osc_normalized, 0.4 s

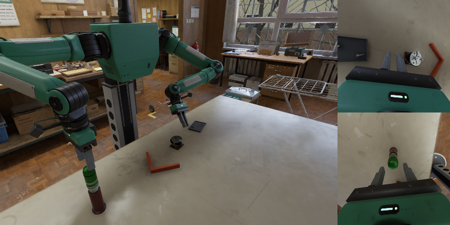R 515 -519 217, 0 -1 -100, -100 -1 0, 54. L 454 45 75, 61 -15 -78, 10 -96 26, 17. Base. Camera 1014 -663 602, -62 64 -45, 72 69 -2

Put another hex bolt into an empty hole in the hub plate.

[0.000, 0.000, 0.000, 0.000, 0.000, 0.000, 0.01, -0.033, 0.419, -0.022, 0.206, 0.194, 0.613, 0.70, 0.000, 0.000, 0.000]
